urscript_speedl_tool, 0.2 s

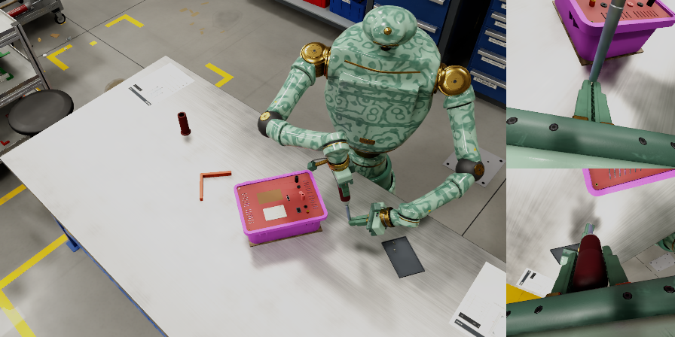R 231 1258 958, 21 98 -6, -19 10 98, 35. L 278 1439 944, -80 54 27, 32 0 95, 2. Base. Camera 1521, -4 76 64, 100 6 0

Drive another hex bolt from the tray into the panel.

speedl(in_tool([-0.004, 0.010, -0.001, 0.00, 0.00, 0.00]), a=5) # right
rq_move(203) # right
speedl(in_tool([0.000, 0.000, 0.000, 0.00, 0.00, 0.00]), a=5) # left
rq_move(255) # left
set_base([0.000, 0.000, 0.00])
